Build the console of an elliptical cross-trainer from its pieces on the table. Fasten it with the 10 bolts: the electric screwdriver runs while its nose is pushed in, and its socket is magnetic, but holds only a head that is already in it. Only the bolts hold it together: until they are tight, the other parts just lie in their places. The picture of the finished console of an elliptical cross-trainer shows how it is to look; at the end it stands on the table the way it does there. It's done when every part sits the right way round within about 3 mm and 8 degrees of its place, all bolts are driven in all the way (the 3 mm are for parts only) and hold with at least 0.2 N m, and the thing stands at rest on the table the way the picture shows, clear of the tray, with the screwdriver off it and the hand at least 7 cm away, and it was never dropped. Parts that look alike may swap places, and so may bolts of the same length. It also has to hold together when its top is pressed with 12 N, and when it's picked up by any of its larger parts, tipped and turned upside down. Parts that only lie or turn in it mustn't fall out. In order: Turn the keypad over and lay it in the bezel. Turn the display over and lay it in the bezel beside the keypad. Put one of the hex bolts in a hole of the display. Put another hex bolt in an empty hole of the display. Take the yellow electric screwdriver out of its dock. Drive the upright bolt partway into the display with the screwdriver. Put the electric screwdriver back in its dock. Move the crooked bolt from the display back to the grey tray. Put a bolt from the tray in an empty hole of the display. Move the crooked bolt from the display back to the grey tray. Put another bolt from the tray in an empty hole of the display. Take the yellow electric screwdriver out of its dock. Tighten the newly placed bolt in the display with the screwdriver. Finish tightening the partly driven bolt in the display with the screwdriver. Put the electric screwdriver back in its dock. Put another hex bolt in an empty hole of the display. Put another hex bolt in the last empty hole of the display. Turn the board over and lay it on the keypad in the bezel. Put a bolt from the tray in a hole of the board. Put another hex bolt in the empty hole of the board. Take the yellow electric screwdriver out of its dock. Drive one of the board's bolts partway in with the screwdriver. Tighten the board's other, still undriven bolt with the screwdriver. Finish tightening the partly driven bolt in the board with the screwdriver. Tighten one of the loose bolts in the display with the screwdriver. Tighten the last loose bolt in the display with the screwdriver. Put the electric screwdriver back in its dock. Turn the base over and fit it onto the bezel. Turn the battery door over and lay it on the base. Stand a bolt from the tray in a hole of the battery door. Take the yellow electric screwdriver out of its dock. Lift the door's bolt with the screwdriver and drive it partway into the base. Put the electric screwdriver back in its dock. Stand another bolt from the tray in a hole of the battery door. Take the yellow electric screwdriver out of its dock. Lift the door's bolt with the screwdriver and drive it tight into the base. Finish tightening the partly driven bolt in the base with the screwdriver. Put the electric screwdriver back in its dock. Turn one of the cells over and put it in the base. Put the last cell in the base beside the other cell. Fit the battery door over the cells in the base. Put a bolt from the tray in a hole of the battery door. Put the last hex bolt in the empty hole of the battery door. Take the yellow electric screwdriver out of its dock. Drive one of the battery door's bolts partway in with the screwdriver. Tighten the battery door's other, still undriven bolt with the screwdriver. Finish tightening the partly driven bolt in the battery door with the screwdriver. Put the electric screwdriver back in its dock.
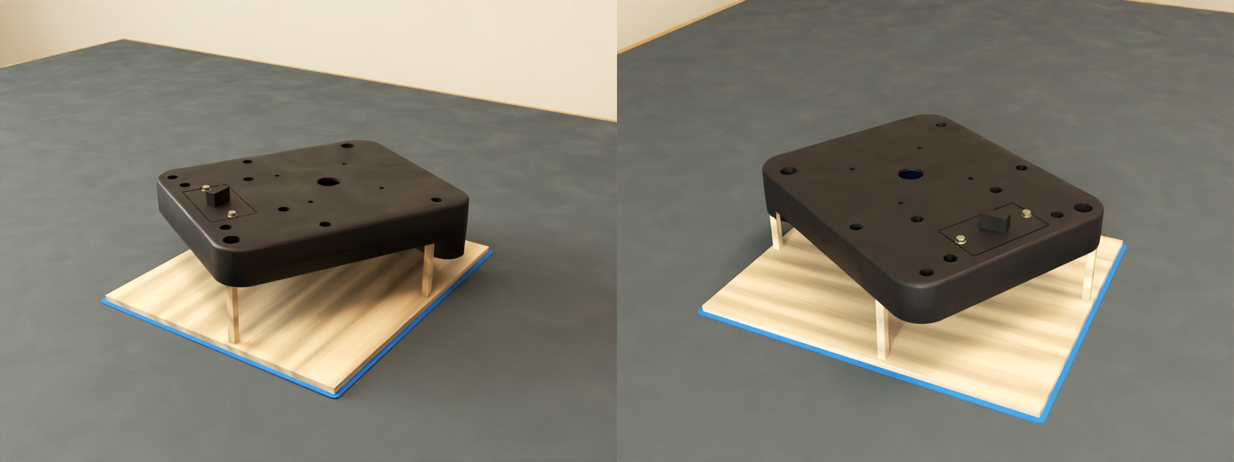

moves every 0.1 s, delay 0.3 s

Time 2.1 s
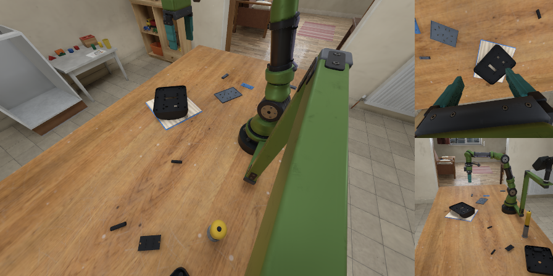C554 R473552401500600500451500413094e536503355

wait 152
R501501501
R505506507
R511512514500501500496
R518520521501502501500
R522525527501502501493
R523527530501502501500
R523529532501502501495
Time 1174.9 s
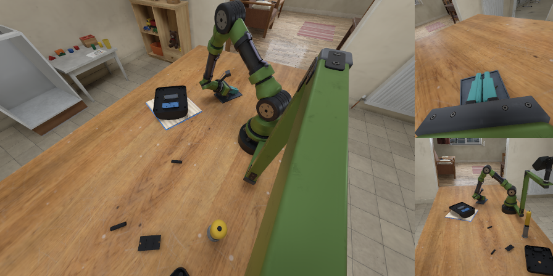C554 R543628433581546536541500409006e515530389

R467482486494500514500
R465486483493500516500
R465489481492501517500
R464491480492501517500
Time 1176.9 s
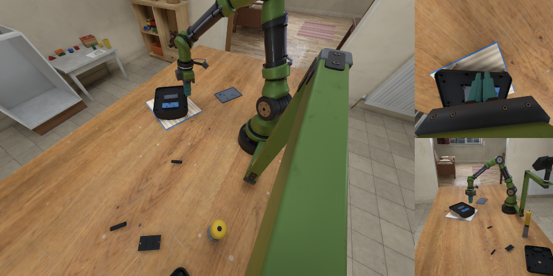C554 R470608397492600496539499408006e534509372

R498509497
R500507499
R500504501500500501500
hold
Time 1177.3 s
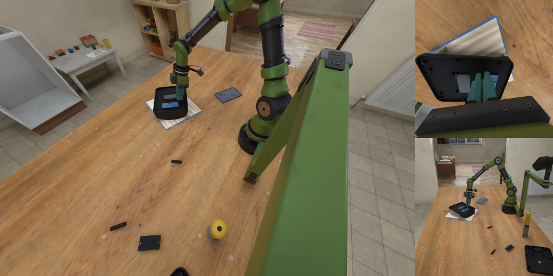C554 R462611393479597491539500408006e533511375

hold
hold
hold
hold
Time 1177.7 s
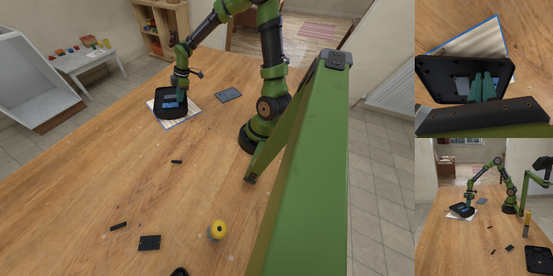C554 R462613393479597491539500408006e533511376

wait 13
R500500499
R500500498499500500500
R500500498499500501500
R500501499
R500502500
R499503500
hold
R500501501
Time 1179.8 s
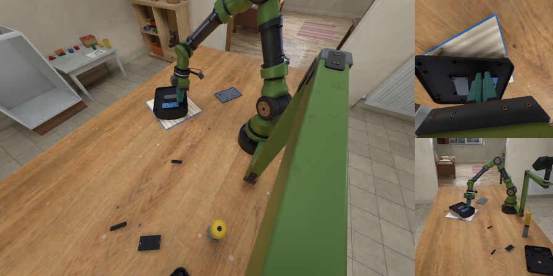C554 R462614392478597490539499408006e533511376

R501501501
hold
hold
hold
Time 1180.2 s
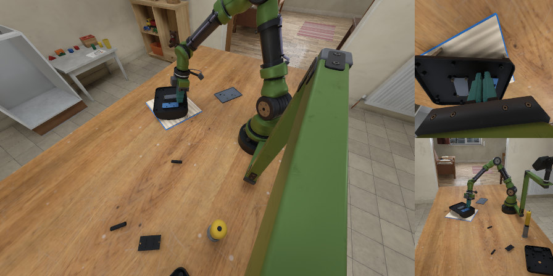C554 R461614392478597490539499408006e533512377

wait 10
R500501500
R501502501
R501502501
R500502500
hold
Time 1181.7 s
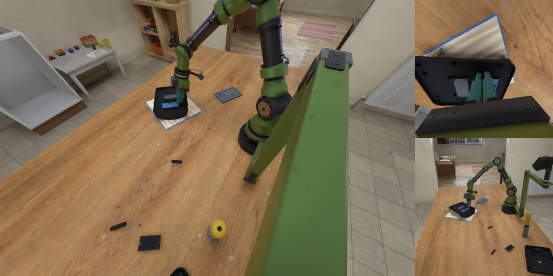C554 R462615392478597490539499408006e533512377

hold
R501500500
hold
hold
R500501500
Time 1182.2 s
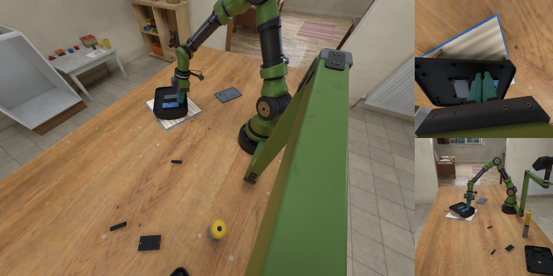C554 R462616393478597490539499408006e532512377

R499501500
R499501499
hold
R500501499
hold
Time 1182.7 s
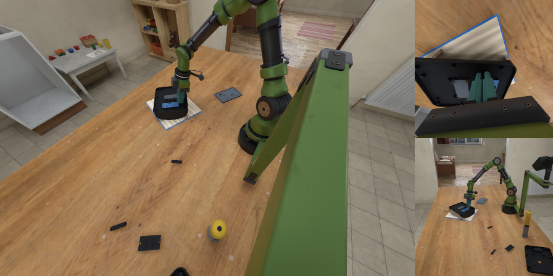C554 R462616393478597490539499408006e532512377

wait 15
R499499499
hold
hold
R500501500
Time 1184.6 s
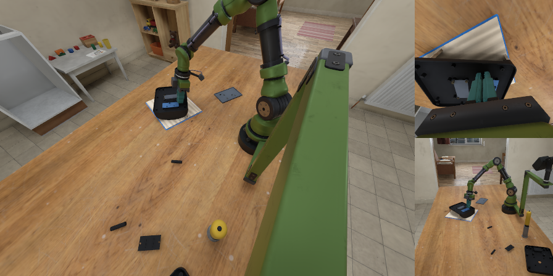C554 R462616393478597490539500408006e532512377

R501502500
hold
R502502500
hold
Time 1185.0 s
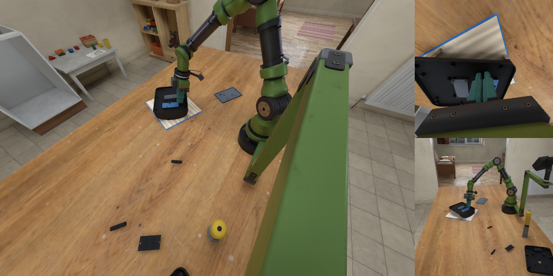C554 R461615392478597490539499408006e532512377

R501503501
R499502501
R499502500
hold
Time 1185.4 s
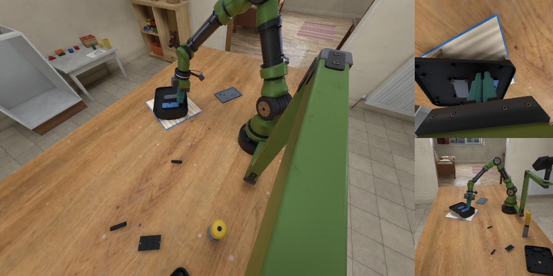C554 R462615392477597490539500408006e533512377

R499502498
R500502499
hold
hold
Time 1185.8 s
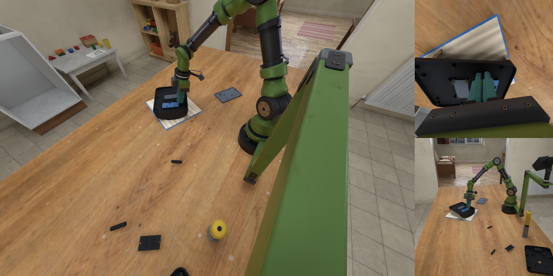C554 R462616393478597490539500408006e532512377

R501502499
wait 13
R501501499500500499514
R501501499500500499508
hold
hold
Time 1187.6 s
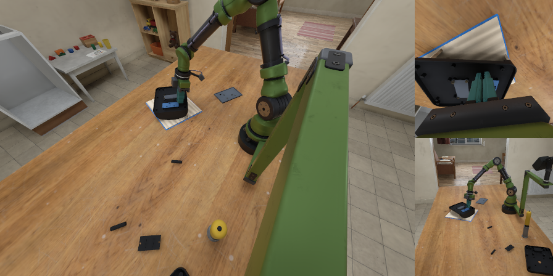C554 R462616393477597490539500408006e532512377

R500501500
hold
hold
hold
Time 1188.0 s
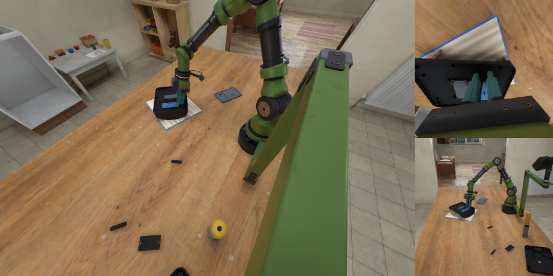C554 R462616392478597490539500408020e532512377

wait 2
R500500500500500500504
R500497500
R500493500500500500509
R500491500
R501493500
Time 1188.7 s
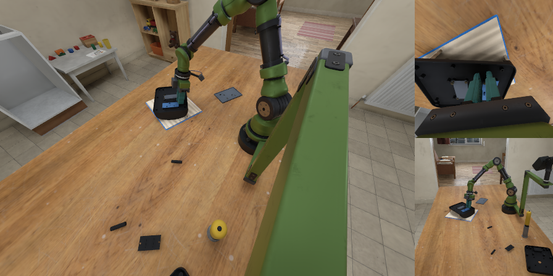C554 R462616392478597490539499408015e532512377

R500495500
R500496500
R500497500
R500499500500500500505
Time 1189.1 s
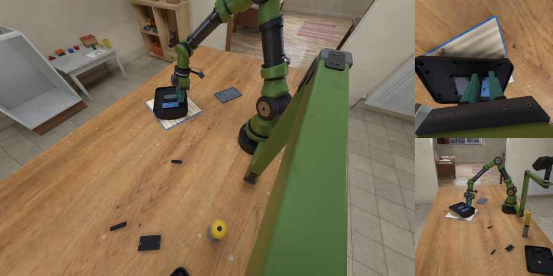C554 R462613392478597490539500408023e533511376

hold
hold
hold
R500500500500500500497
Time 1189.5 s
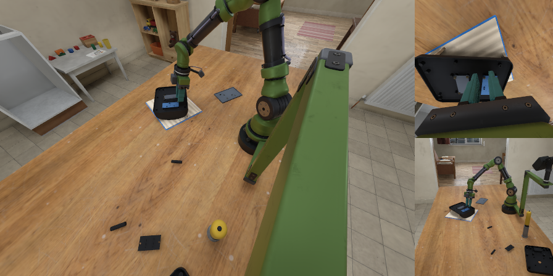C554 R462612393478597490539500408023e534511375

hold
hold
hold
hold
hold
